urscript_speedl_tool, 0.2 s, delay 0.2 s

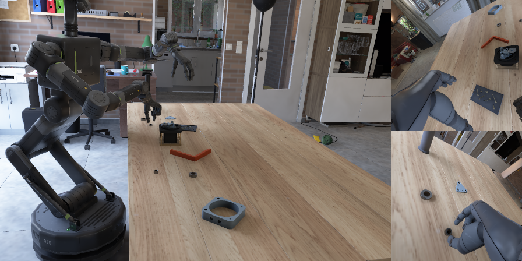R -220 498 1701, 0 100 0, 56 0 83, 15, tips 15 26 124, 15 68 126, 6 44 74, -10 40 66, -21 39 59. L -70 261 1749, 0 100 -1, -77 0 63, 96, tips 15 12 123, 21 -106 124, 4 -106 125, -13 -107 122, -28 -104 102. Base. Camera 536, 2 31 95, 100 -5 0

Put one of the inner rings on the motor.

speedl(in_tool([0.005, 0.000, 0.020, 0.00, 0.00, 0.00]), a=5) # right
rq_move(214) # right
set_thumb([0.000, 0.000, 0.000]) # right
set_index([0.000, 0.000, 0.000]) # right
set_middle([0.000, 0.000, 0.000]) # right
set_ring([0.000, 0.000, 0.000]) # right
set_little([0.000, 0.000, 0.000]) # right
speedl(in_tool([0.000, 0.000, 0.000, 0.00, 0.00, 0.00]), a=5) # left
rq_move(0) # left
set_thumb([0.000, 0.000, 0.000]) # left
set_index([0.000, 0.000, 0.000]) # left
set_middle([0.000, 0.000, 0.000]) # left
set_ring([0.000, 0.000, 0.000]) # left
set_little([0.000, 0.000, 0.000]) # left
set_base([0.000, 0.000, 0.00])
